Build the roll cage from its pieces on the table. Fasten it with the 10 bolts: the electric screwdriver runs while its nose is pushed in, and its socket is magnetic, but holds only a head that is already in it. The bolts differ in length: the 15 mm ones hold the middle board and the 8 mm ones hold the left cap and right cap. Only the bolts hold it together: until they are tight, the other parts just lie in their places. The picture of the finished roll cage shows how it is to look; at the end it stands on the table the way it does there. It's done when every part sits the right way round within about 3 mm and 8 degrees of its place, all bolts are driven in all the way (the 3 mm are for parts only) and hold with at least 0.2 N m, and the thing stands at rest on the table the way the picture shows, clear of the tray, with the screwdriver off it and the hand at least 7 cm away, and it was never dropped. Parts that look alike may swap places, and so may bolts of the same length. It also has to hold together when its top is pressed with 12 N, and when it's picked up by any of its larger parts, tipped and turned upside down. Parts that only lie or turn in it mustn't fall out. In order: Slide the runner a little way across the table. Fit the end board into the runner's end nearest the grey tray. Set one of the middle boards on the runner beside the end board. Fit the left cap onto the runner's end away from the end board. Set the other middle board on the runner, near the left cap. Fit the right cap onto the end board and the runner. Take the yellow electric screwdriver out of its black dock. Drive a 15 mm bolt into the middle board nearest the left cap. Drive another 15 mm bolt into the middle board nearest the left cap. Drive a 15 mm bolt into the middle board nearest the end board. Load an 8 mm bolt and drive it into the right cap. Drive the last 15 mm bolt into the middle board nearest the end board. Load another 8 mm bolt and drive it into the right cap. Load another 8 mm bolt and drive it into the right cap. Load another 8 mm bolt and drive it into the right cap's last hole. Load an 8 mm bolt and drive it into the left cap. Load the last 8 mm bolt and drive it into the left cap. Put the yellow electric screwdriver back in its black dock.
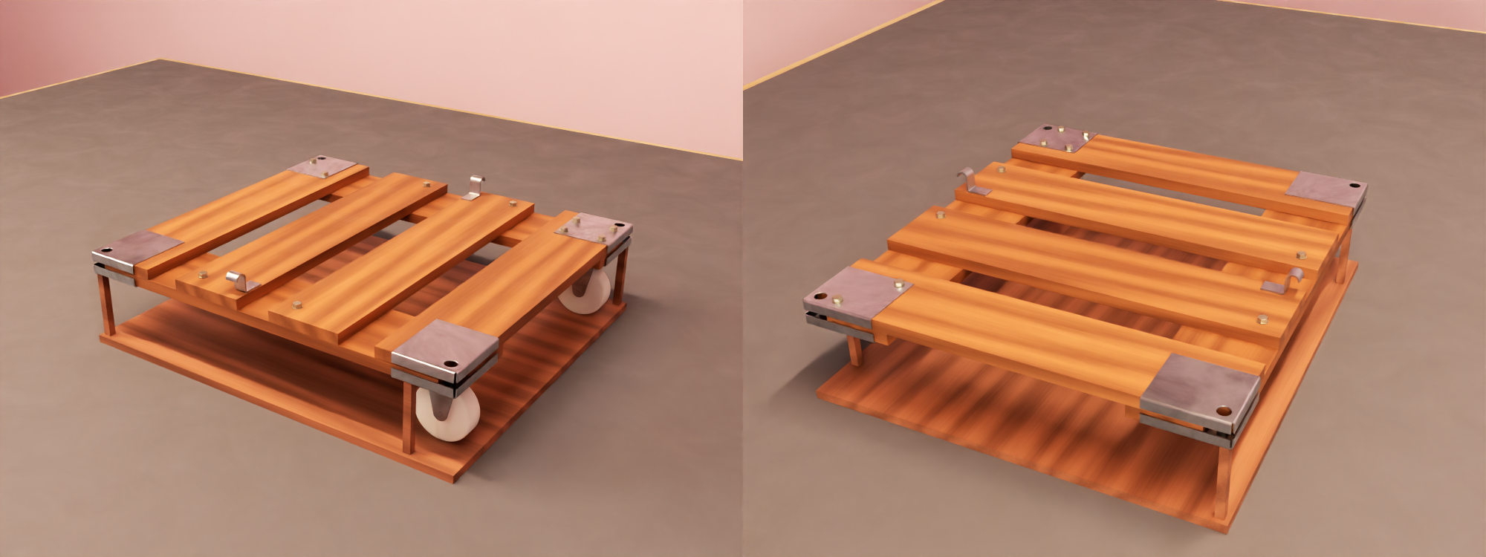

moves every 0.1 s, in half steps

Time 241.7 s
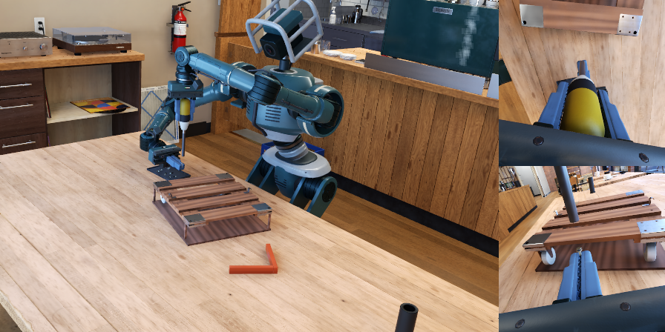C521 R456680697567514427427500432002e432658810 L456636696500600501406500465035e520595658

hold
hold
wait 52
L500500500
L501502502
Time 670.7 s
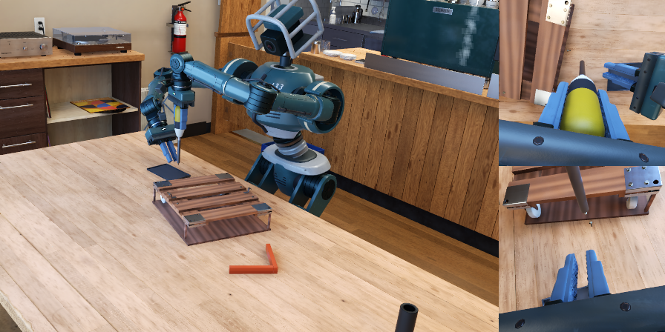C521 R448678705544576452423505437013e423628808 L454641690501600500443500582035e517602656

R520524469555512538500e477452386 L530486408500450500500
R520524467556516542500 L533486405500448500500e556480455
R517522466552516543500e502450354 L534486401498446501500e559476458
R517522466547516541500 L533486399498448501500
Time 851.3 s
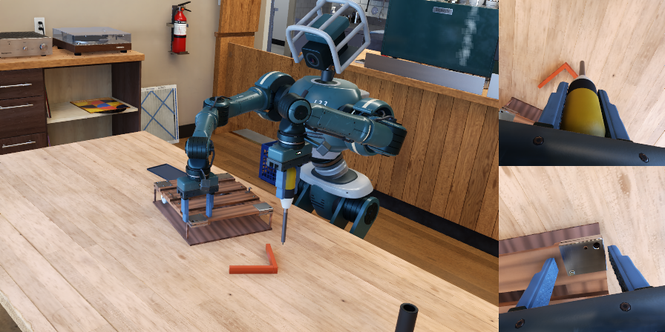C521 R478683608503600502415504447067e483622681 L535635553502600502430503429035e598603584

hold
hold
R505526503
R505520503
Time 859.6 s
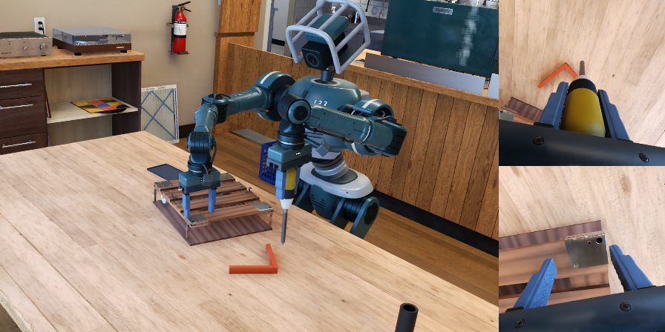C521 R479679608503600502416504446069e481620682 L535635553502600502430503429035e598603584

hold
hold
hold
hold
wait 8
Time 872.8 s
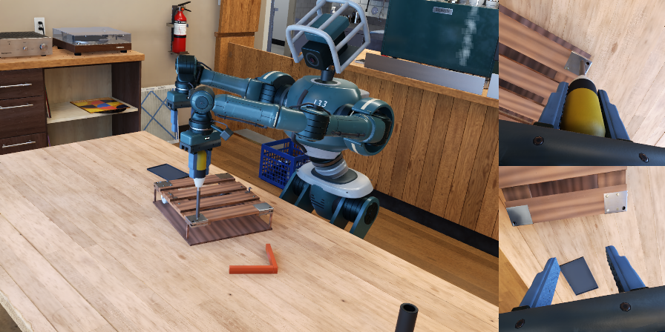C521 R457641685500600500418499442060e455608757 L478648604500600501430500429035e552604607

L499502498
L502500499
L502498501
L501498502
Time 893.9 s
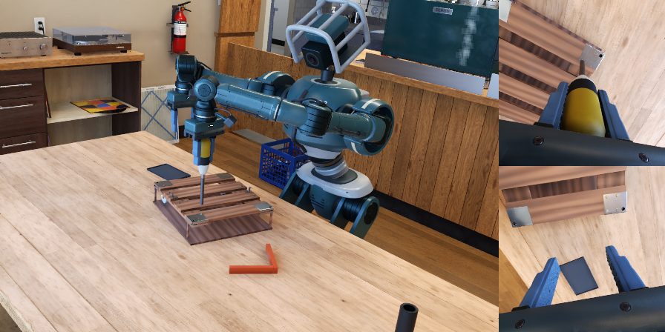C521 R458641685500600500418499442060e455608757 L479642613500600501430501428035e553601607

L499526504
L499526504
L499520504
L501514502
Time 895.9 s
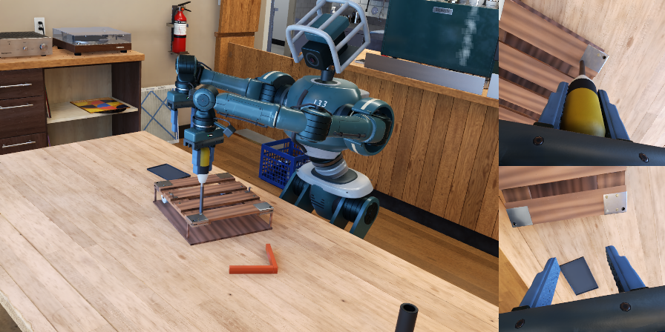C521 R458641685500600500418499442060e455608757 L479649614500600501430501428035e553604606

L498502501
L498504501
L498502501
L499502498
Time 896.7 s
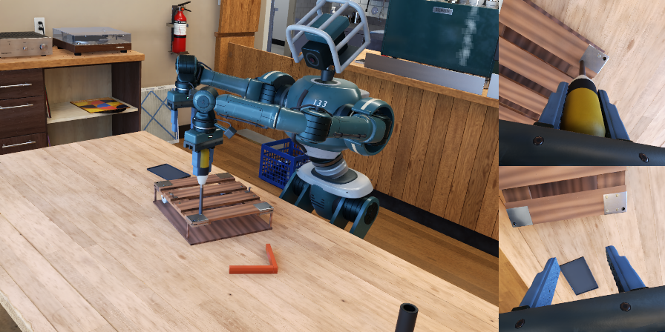C521 R458641685500600500418499442060e455608757 L479650614500600501436501423035e553605606

L500502500499472498500
L500498500500470500500
L500500500500472500500
L500500500500472500500
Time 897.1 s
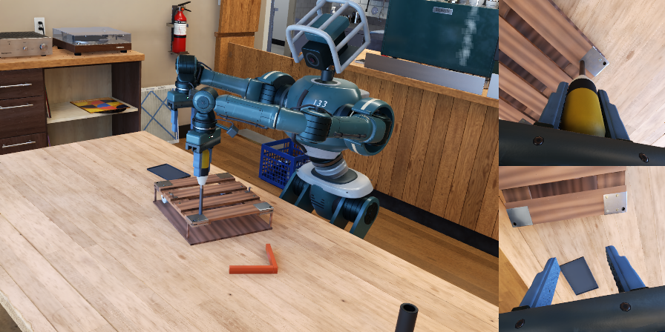C521 R458641685500600500418499442060e455608757 L479650614500600501454501411035e553605606

L500500500500472500500
L500502500500470500500
L499502498500472500500
L499502498500472500500
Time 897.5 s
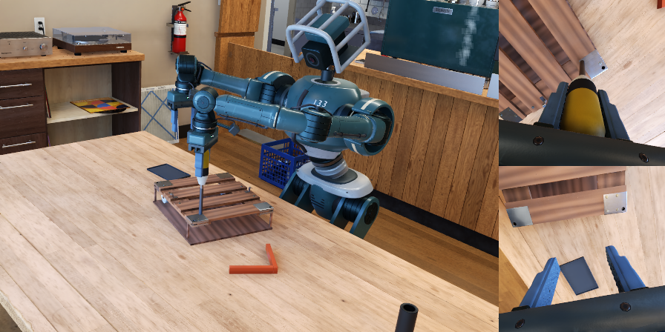C521 R458641685500600500418499442060e455608757 L479650614499600501473501404035e553605606

L499500498500472500500
L500500500500472500500
L500500500500472500500
L500502500500470500500
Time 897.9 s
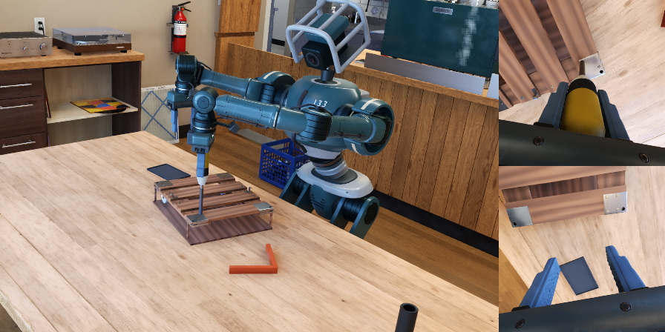C521 R458641685500600500418499442060e455608757 L479650614499600501491500400035e553605606

L500502500500472500500
L500500500500472500500
L499500498500472500500
L499502498502470499500
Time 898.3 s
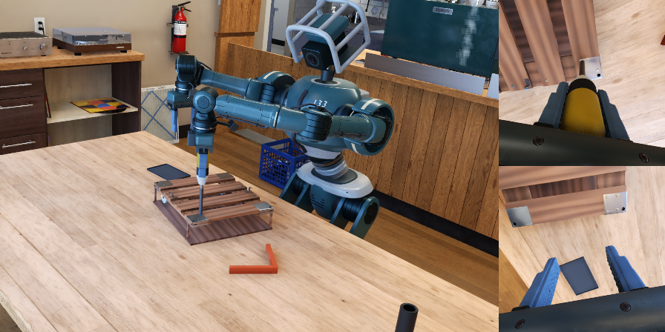C521 R458641685500600500418499442060e455608757 L479650614499600501515501401035e553604606

L500502500500472500500
L500502500500472500500
L500500500500472500500
L500500500500478500500
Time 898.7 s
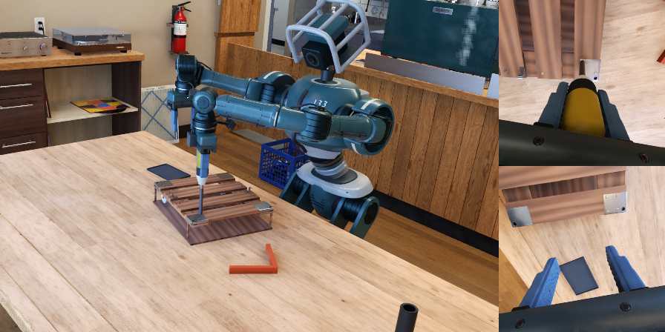C521 R458641685500600500418499442060e455608757 L479650613499600500535501406035e553604606

hold
hold
hold
hold
Le499512498
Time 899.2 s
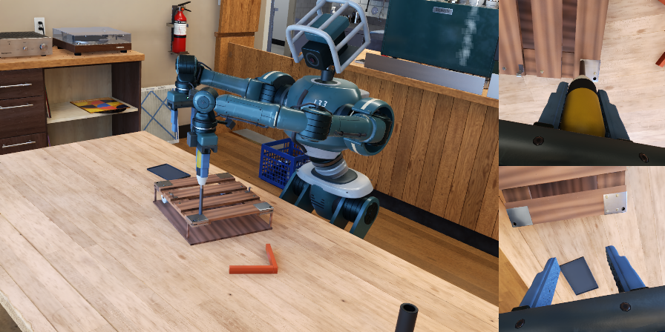C521 R458641685500600500418499442060e455608757 L479650614499600500537500407035e553604606

hold
hold
L500502500
L500506500
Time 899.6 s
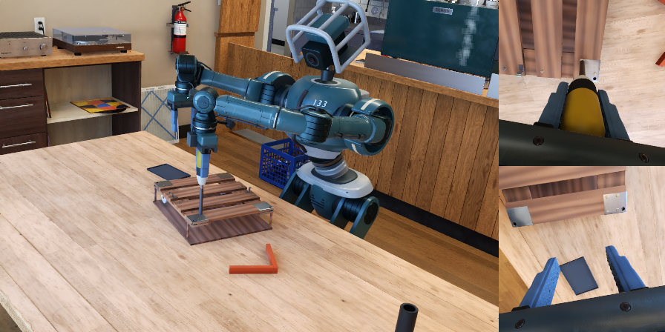C521 R458641685500600500418499442060e455608757 L479650614499600500537500407035e553605606

hold
L500508500
L500508500
L500508500
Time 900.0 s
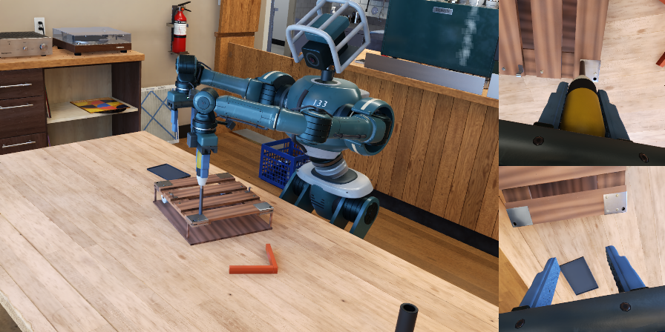C521 R458641685500600500418499442060e455608757 L479650614499600500537500407035e553606605

L500508500
L500510500
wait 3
L500510500
hold
hold
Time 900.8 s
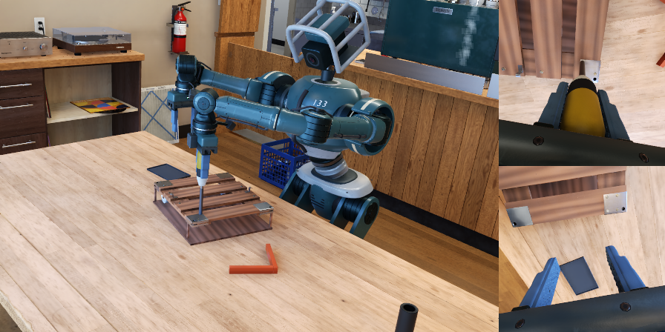C521 R458641685500600500418499442060e455608757 L479651614499600500537500407035e553606605

hold
L500510500
hold
hold
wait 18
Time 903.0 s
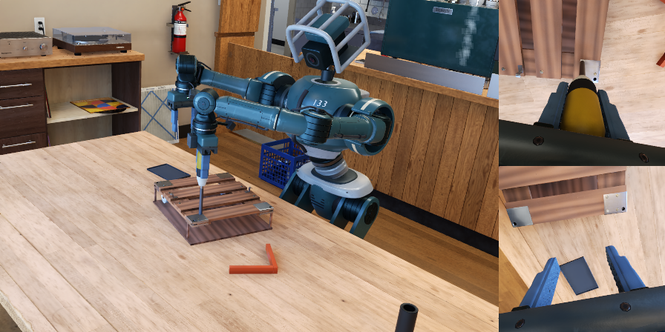C521 R458641685500600500418499442060e455608757 L479651614499600500537500407035e553606605

hold
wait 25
L500508500
L500504500
L500494500
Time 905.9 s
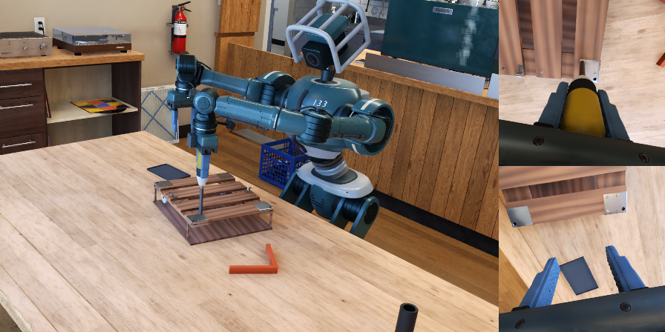C521 R458641685500600500418499442060e455608757 L479650614499600500537500407035e553606605

L499478498
L501462498
L507442494500498500500
L517444487500494500500
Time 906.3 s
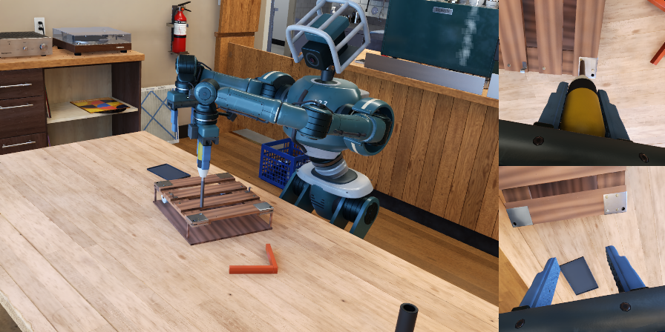C521 R458641685500600500418499442060e455608757 L480642613499600500538500407035e553602606

L533456472500488500500
L552472456500484500500
L567484443500480500500
L575492437502476499500
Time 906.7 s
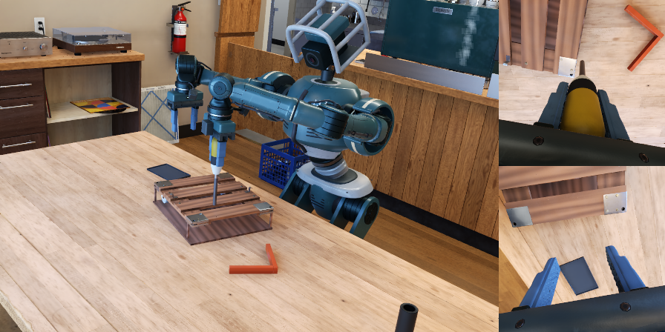C521 R458641685500600500418499442060e455608757 L491637603499600500549500413035e563600599

L579496434502476499500
L578498432500476500500
L578498430499476498500
L578498430499474498500
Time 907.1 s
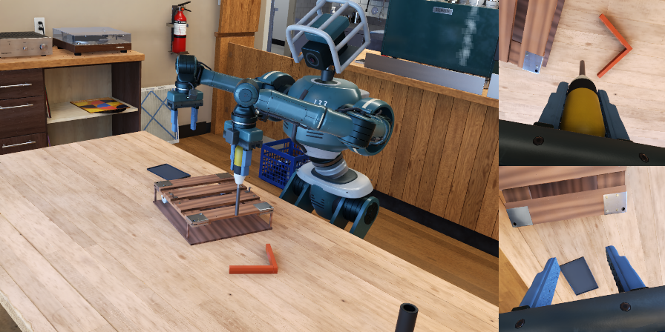C521 R458641685500600500418499442060e455608757 L508637588499600500564501423035e579601589

L576498432500474500500
L578496432500476500500
L578496432500476500500
L580496431500476500500
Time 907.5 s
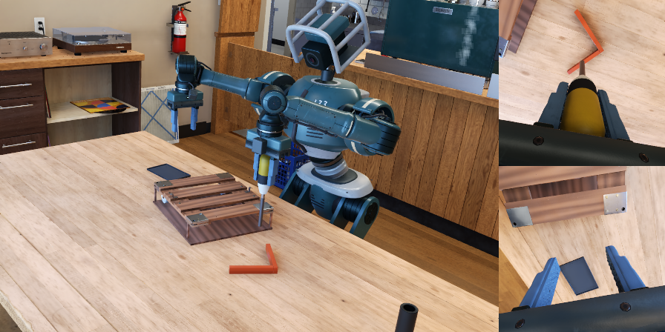C521 R458641685500600500418499442060e455608757 L524637573499600500577501436035e594602584

L580496431499474498500
L580496431499474498500
L580498431500476500500
L580498431500476500500
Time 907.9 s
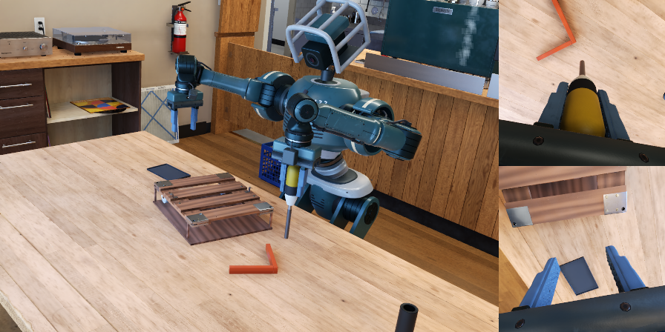C521 R458641685500600500418499442060e455608757 L539637561499600500586501449035e608604582

L577496434500476500500
L575496435500476500500
L578496432500474500500
L580496431499474498500
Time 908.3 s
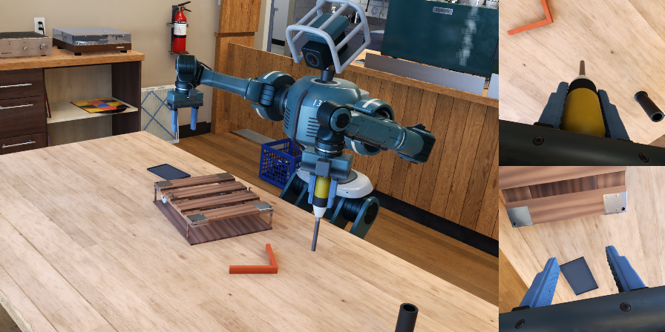C521 R458641685500600500418499442060e455608757 L557636544499600500595501468035e617606583

L578496432499476498500
L576496432498476501500
L574496433498476501500
L573498437500476500500
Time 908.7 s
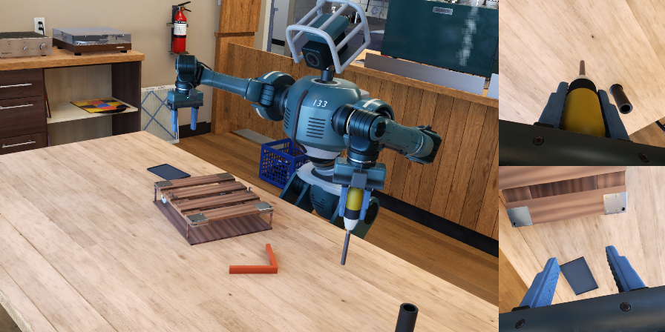C521 R458641685500600500418499442060e455608757 L573636530499600500599501485035e621606583

L569498443500478500500
L555498453499482498500
L539496468498488499500
L520496482
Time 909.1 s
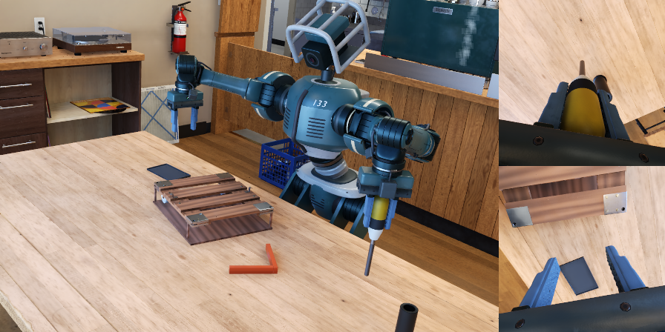C521 R458641685500600500418499442060e455608757 L584636521499600500600501497035e620605583

L507498494500498500500
L499498498
L498498501500500500500
hold
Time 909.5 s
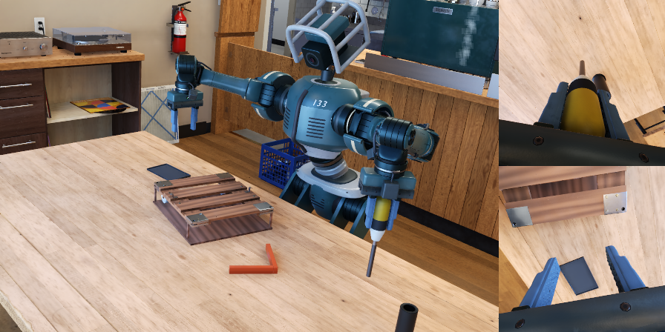C521 R458641685500600500418499442060e455608757 L584636520499600500600501497035e619605583

hold
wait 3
B500501500
B500505500
B500512500
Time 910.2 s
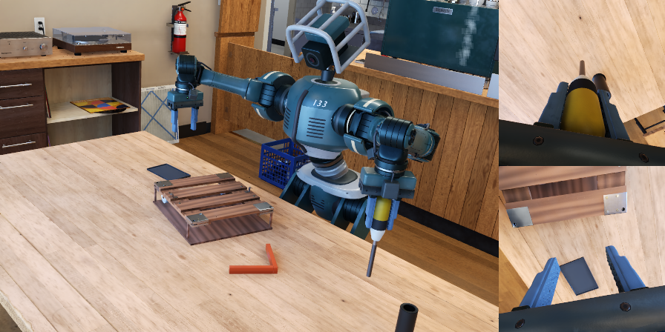C521 R458641684500600500418499442060e455608757 L585636520499600500600501497035e620605583

B500520500
B500526500
B500530500
B500533500
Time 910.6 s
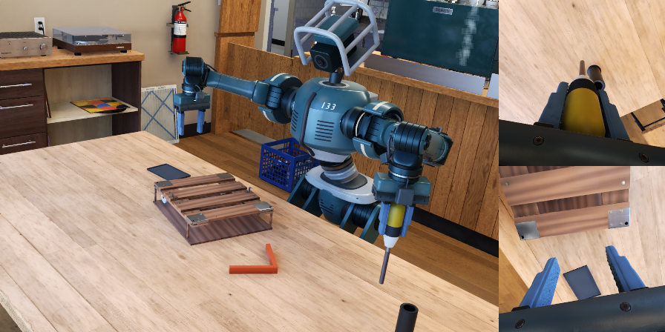C521 R465641677500600500418499442060e462608749 L592636513499600500600501497035e627605575

B500534500
B500532500
B500529500
B500523500
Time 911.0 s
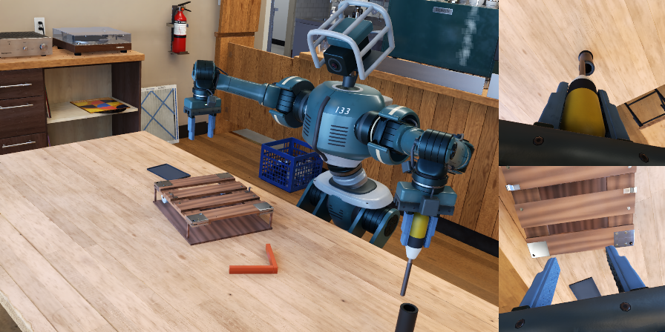C521 R474641667500600500418499442060e471608739 L601636502499600500600501497035e636605565

B500517500
B500509500
hold
hold
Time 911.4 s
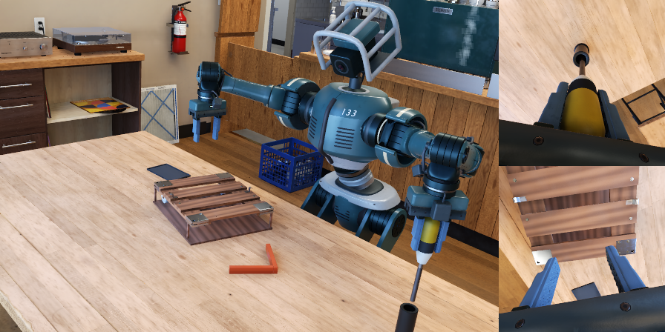C521 R477641663500600500418499442060e475608736 L604636499499600500600501497035e639605562

hold
hold
hold
hold
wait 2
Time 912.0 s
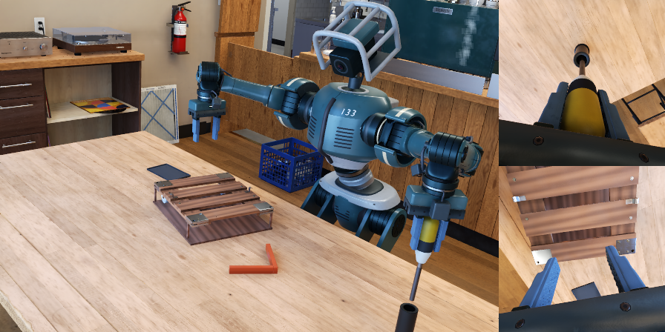C521 R477641664500600500418499442060e474608736 L604636499499600500600501497035e639605562

hold
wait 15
L498502501
L498510501
L499528502498500499500
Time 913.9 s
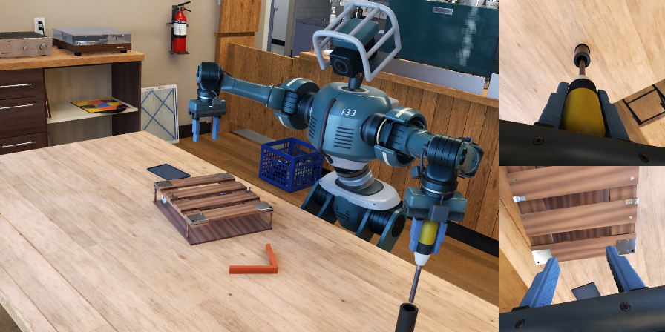C521 R477641664500600500418499442060e474608736 L604638499499600499600501497035e639605562

L497546503
L499562502
L499570502
L501572502
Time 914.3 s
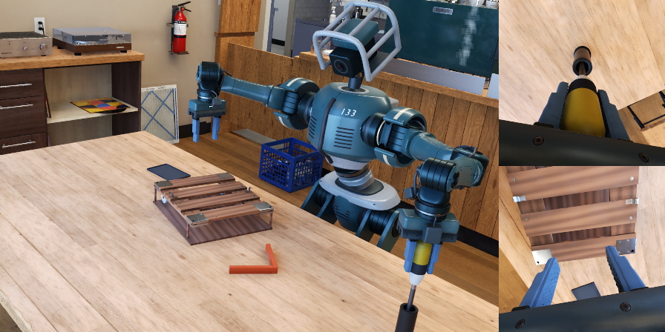C521 R477641664500600500418499442060e474608736 L603649500500600499600500497035e644611562

L499570502
L499560502
L499550502
L500538500
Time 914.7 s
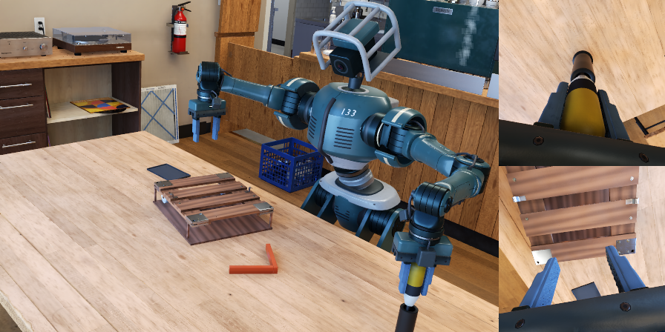C521 R477641664500600500418499442060e474608736 L603664500500600499600500497035e646616562

L502526499
L502514499
L501506502
hold
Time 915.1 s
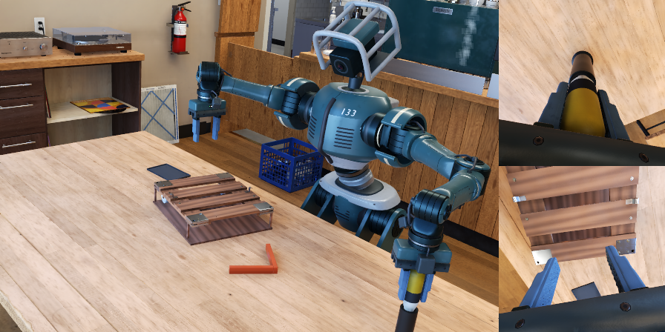C521 R477641664500600500418499442060e474608736 L603667500500600498600500498035e647617562

hold
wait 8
L499502502502500499535
hold
hold
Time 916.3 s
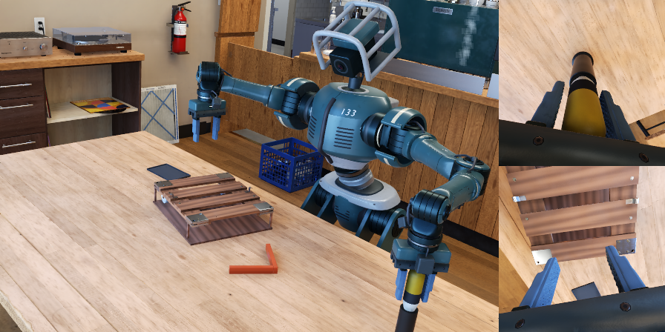C521 R477641664500600500418499442060e474608736 L603667500500600498600500497045e647617562

hold
hold
hold
hold
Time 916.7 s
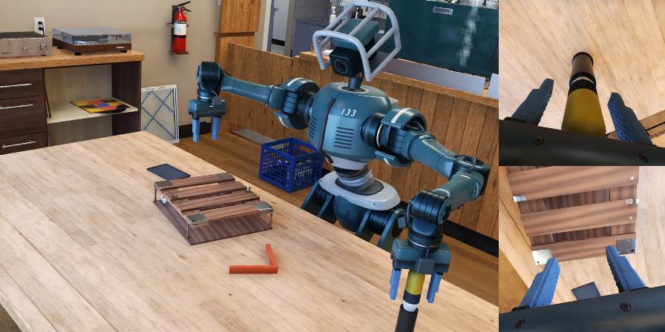C521 R477641664500600500418499442060e474608736 L603667500500600499600500498070e647617562

L502494499
L502482499
L499462498
L497446497
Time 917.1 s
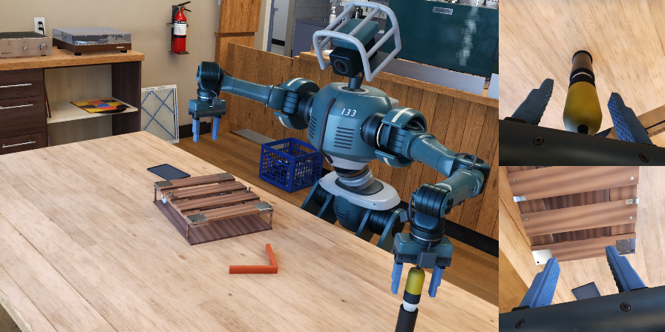C521 R477641664500600500418499442060e474608736 L603664500500600499600500498070e646616562

L499432498
L502422501
L501422502
L500432500
